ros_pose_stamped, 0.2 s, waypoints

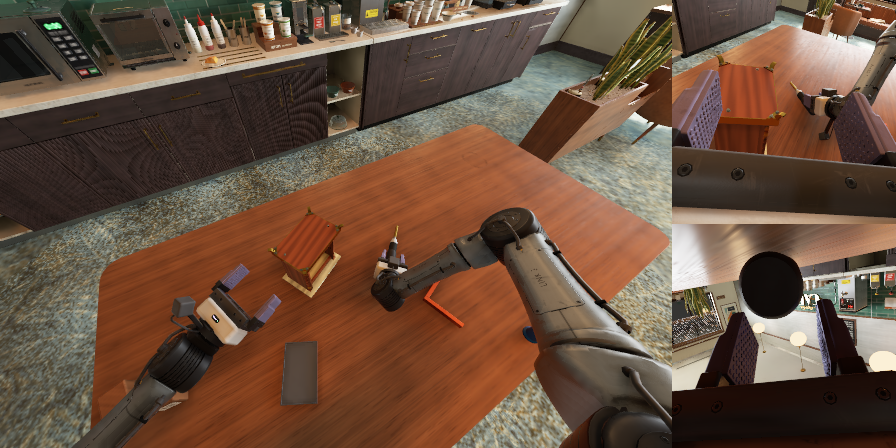R 463 -374 58, 64 -64 -42, 71 70 0, 50. L 455 36 304, 40 -91 8, -91 -41 0, 94. Base. Head -27 54. Camera 225 -33 763, 52 -27 -81, -45 -89 0
right_pose: {position: {x: 0.4629, y: -0.3736, z: 0.0579}, orientation: {x: 0.325, y: 0.778, z: -0.205, w: 0.496}}
right_gripper: {position: 0.0500}
left_pose: {position: {x: 0.4548, y: 0.0360, z: 0.3037}, orientation: {x: 0.568, y: -0.370, z: 0.617, w: 0.401}}
left_gripper: {position: 0.0940}
base: {forward: 0.0000, left: 0.0000, turn_left: 0.000}
head: {pan: -0.471, tilt: 0.941}

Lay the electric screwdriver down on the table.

right_pose: {position: {x: 0.4554, y: -0.3641, z: 0.0798}, orientation: {x: 0.325, y: 0.778, z: -0.206, w: 0.497}}
left_pose: {position: {x: 0.4549, y: 0.0362, z: 0.3038}, orientation: {x: 0.568, y: -0.370, z: 0.617, w: 0.401}}
base: {forward: 0.0001, left: 0.0000, turn_left: 0.000}
head: {pan: -0.473, tilt: 0.941}
